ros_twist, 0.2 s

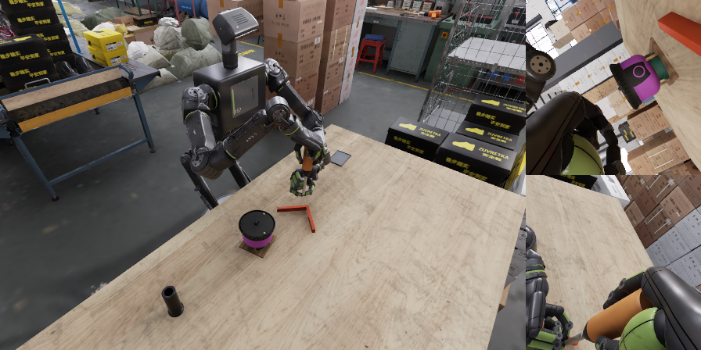R 538 -143 302, 1 1 -100, 73 68 1, 28, tips 15 24 124, 23 67 126, 6 67 125, -10 43 56, -21 41 51. L 538 -151 142, 69 -71 -14, 71 70 -3, 0, tips 17 -39 106, 19 -51 108, 6 -45 64, -10 -42 58, -22 -42 52. Base. Camera 950 -818 884, -52 57 -64, 74 67 -1

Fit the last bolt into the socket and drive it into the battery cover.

right_twist: {linear: {x: 0.000, y: 0.000, z: 0.000}, angular: {x: 0.00, y: 0.00, z: 0.02}}
right_gripper: {position: 0.013}
right_thumb: {thumb_x: 0.000, thumb_y: 0.000, thumb_z: 0.000}
right_index: {index_x: 0.000, index_y: 0.000, index_z: 0.000}
right_middle: {middle_x: 0.000, middle_y: 0.000, middle_z: 0.000}
right_ring: {ring_x: 0.000, ring_y: 0.000, ring_z: 0.000}
right_little: {little_x: 0.000, little_y: 0.000, little_z: 0.000}
left_twist: {linear: {x: 0.000, y: 0.000, z: 0.000}, angular: {x: 0.00, y: 0.00, z: 0.00}}
left_gripper: {position: 0.000}
left_thumb: {thumb_x: 0.000, thumb_y: 0.000, thumb_z: 0.000}
left_index: {index_x: 0.000, index_y: 0.000, index_z: 0.000}
left_middle: {middle_x: 0.000, middle_y: 0.000, middle_z: 0.000}
left_ring: {ring_x: 0.000, ring_y: 0.000, ring_z: 0.000}
left_little: {little_x: 0.000, little_y: 0.000, little_z: 0.000}
cmd_vel: {linear: {x: 0.000, y: 0.000}, angular: {z: 0.00}}
